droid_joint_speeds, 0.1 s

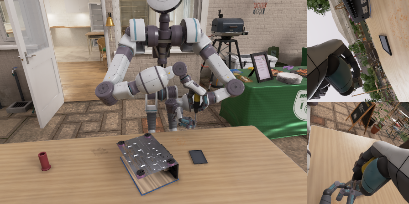R joints 58 26 -68 127 42 -80 31, 452 128 255, -2 -1 -100, 58 82 -2, 23, tips 20 34 152, 34 76 154, 8 80 153. L joints 49 34 -105 118 -52 -115 26, 459 134 130, 57 81 -15, -82 55 -15, 0, tips 25 -50 134, 28 -66 135, 9 -55 83. Torso joints 559. Base. Camera 1485 -258 782, -90 11 -42, 13 99 -1

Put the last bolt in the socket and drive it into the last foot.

[0.00, 0.00, 0.00, 0.01, 0.00, 0.00, 0.00, 0.93, 0.000, 0.000, 0.000, 0.000, 0.000, 0.000, 0.000, 0.000, 0.000, 0.00, 0.00, 0.00, 0.00, 0.00, 0.00, 0.00, 1.00, -0.009, 0.006, 0.001, 0.000, 0.000, 0.000, 0.000, 0.000, 0.011, 0.000, 0.000, 0.000, 0.00]
